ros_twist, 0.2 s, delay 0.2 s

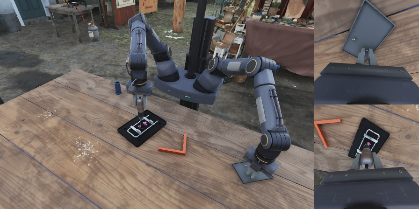R 564 -60 949, 0 0 -100, 33 -94 0, 34. L 558 504 786, -1 0 -100, 40 92 0, 11. Base. Camera 1104 316 1474, -69 -36 -63, -48 88 2

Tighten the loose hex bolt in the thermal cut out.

right_twist: {linear: {x: -0.001, y: 0.000, z: -0.014}, angular: {x: 0.00, y: 0.00, z: 0.00}}
right_gripper: {position: 0.000}
left_twist: {linear: {x: 0.000, y: 0.000, z: 0.000}, angular: {x: 0.00, y: 0.00, z: 0.00}}
left_gripper: {position: 0.011}
cmd_vel: {linear: {x: 0.000, y: 0.000}, angular: {z: 0.00}}
